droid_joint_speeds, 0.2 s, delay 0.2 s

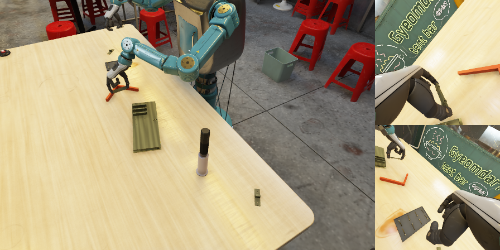R joints 19 58 9 124 71 -84 17, 447 -332 193, -5 17 -98, 97 26 0, 15, tips 17 26 106, 17 68 107, 6 44 74. L joints 72 24 -66 92 34 -86 53, 592 111 108, -6 9 -99, -100 5 6, 43, tips 15 -8 125, 15 -86 126, 7 -45 63. Torso joints 254. Base. Camera 800 1118 833, -36 -61 -71, -86 50 1

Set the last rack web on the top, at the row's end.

[0.01, 0.00, -0.01, 0.01, 0.00, 0.00, 0.01, 0.85, 0.000, 0.000, 0.000, 0.000, 0.000, 0.000, 0.000, 0.000, 0.000, -0.11, 0.23, 0.12, 0.14, 0.15, 0.20, -0.09, 0.71, 0.000, 0.000, 0.000, 0.000, 0.000, 0.000, 0.000, 0.000, 0.000, 0.000, 0.000, 0.000, 0.00]
